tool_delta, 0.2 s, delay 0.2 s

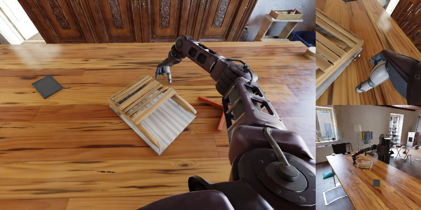R 25 482 523, -2 94 -33, -76 20 62, 53, tips 13 -5 105, 11 84 105, 5 36 62, -8 34 56, -18 32 50. Base. Head -24 53. Camera 504, 0 80 60, 100 0 0

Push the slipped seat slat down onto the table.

R517489487500500500499t500500500i501500500m500500501r500500501l500500501 B500500500
